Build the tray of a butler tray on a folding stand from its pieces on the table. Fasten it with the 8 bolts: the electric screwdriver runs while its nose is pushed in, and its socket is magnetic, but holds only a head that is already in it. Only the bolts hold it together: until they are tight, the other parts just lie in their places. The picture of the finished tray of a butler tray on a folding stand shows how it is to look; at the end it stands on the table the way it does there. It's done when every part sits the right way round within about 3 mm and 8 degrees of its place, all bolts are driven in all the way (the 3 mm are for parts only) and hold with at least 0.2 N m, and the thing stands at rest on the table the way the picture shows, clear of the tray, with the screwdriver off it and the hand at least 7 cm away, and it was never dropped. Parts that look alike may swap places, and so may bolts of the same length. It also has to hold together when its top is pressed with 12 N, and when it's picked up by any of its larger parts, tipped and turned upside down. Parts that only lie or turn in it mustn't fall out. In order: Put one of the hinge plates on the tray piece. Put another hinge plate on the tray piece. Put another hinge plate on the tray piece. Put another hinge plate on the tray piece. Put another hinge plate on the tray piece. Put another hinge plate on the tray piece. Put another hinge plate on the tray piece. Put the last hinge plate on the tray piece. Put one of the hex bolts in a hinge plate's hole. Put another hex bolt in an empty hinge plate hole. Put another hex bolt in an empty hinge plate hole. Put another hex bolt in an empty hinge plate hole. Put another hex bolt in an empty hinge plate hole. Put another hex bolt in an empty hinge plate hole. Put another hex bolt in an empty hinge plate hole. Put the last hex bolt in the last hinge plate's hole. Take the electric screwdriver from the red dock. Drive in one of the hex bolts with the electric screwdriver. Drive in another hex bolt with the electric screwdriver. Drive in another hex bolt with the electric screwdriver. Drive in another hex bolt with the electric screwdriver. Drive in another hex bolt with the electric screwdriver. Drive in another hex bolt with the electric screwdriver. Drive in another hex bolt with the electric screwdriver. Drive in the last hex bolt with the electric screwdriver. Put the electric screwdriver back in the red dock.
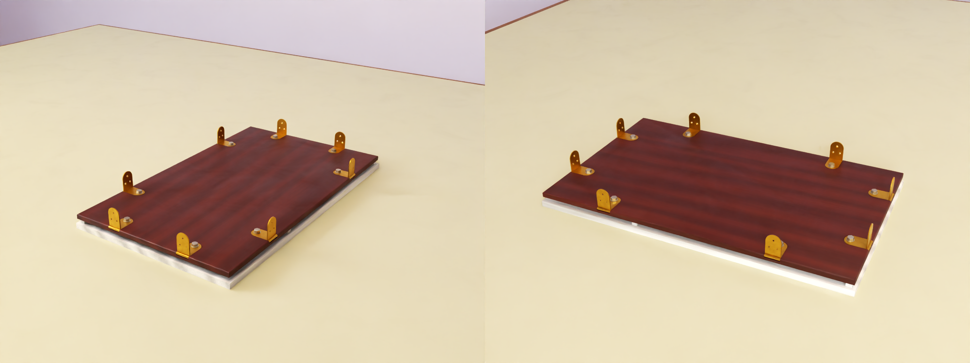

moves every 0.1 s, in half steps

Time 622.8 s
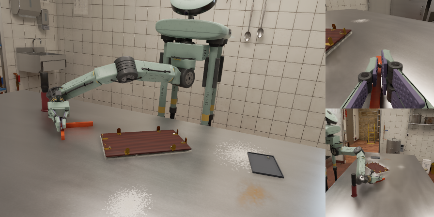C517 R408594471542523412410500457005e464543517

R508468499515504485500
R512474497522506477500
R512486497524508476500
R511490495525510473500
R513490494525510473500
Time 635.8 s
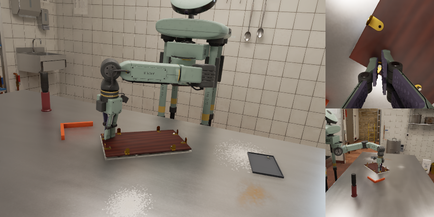C517 R457596460497600504577505436005e544539487

hold
hold
hold
hold
hold
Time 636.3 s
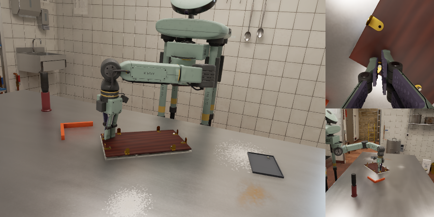C517 R457596460497600504577505436005e544539487

hold
hold
hold
hold
hold
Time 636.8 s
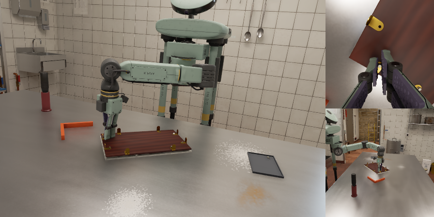C517 R457596460497600504577505436005e544539487

hold
hold
hold
hold
hold
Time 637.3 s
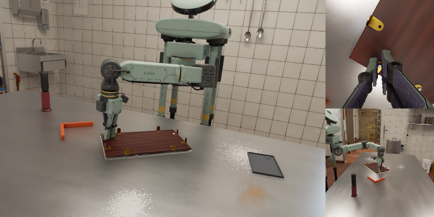C517 R457596460497600504577505436005e544539487

R500502500
R498502501503502501500
hold
hold
R500504500
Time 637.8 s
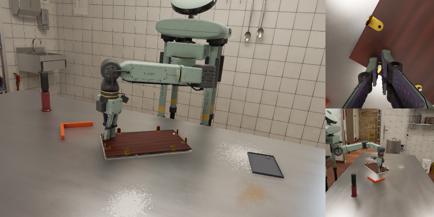C517 R457596460497600505577506436005e544539487

hold
hold
hold
hold
hold
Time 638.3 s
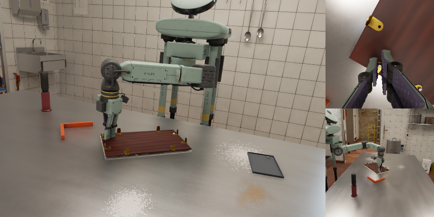C517 R457596460497600505577506436005e544539487

hold
hold
hold
hold
hold
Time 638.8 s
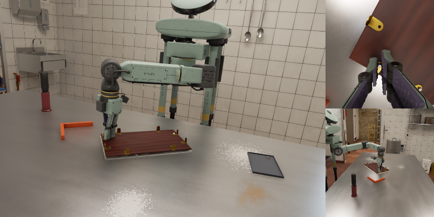C517 R457596460497600505577506436005e544539487

hold
hold
R498502501
hold
hold
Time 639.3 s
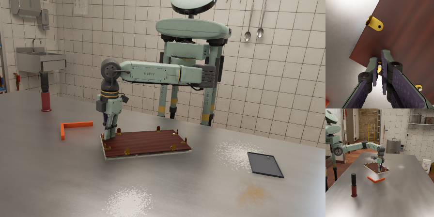C517 R457596460497600505577506436005e544539487

hold
R499500498500500500514
R499500498500500500505
hold
R500502500
